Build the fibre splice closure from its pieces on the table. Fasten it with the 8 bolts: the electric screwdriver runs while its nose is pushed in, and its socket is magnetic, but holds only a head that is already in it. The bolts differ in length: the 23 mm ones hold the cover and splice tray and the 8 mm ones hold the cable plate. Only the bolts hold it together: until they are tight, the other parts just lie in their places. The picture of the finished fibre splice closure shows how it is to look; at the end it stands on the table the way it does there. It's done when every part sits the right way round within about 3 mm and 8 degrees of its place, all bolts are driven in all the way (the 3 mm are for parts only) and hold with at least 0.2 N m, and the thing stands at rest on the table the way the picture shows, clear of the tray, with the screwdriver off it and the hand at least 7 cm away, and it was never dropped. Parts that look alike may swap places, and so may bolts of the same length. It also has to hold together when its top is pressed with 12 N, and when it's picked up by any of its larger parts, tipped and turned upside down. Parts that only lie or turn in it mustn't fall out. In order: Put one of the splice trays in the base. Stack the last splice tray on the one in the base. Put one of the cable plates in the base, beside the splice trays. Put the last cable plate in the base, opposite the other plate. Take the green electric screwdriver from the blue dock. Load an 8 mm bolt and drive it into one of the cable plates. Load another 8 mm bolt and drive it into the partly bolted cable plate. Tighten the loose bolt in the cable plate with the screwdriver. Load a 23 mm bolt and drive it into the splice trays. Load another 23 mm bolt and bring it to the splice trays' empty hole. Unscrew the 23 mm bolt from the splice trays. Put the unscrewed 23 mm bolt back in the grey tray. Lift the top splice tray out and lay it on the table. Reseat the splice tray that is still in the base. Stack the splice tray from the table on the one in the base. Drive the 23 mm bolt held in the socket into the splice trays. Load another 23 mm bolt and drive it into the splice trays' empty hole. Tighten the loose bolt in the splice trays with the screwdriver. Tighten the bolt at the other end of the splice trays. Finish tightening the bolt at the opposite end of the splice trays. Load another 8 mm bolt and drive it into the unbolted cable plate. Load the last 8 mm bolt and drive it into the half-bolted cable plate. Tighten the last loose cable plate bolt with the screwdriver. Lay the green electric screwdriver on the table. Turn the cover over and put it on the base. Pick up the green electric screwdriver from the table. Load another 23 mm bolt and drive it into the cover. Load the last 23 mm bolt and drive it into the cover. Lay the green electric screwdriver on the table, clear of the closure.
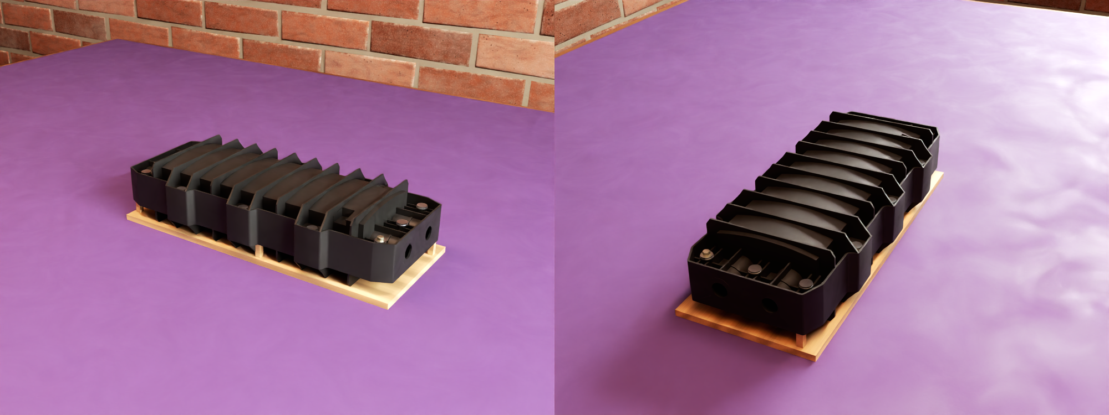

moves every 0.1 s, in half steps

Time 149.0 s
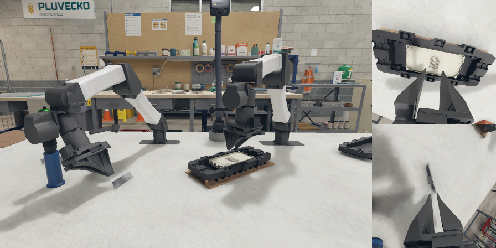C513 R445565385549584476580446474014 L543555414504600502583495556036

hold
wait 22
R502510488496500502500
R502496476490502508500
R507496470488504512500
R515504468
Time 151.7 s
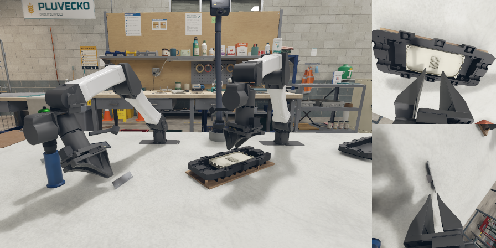C513 R446565384548584474581446475014 L543555414504600502583495556036

R522524476496504510500
R524546486502502506500
R518550494506502504500
R512544502508502502500
R506534504
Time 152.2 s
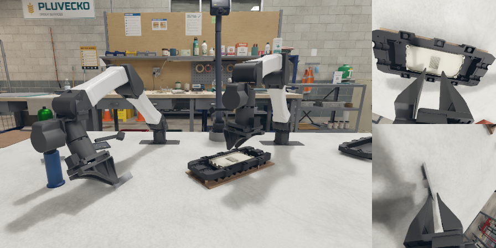C513 R450570382547585475581448475014 L543555414504600502583495556036

R504532504
hold
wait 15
R502516508508500502500
R500500518510500504500
R500492514508500504500
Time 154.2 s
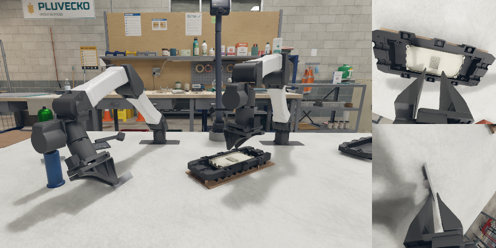C513 R450570383546585476582448474014 L543554414504600502583495556036

R502488502502500502500
R504488496498500500500
R502488492
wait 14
R504488494496500500496
hold
R504488494498500500497
